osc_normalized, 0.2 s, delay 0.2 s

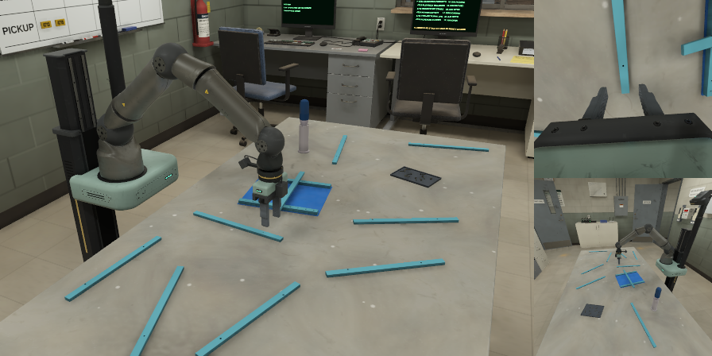R 643 -83 69, 0 1 -100, 9 100 1, 50. Base. Camera 1144 -1117 725, -40 81 -42, 90 44 -2

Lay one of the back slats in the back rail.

[-0.132, 0.023, -0.085, 0.000, 0.000, 0.000, 0.10, 0.000, 0.000, 0.000]
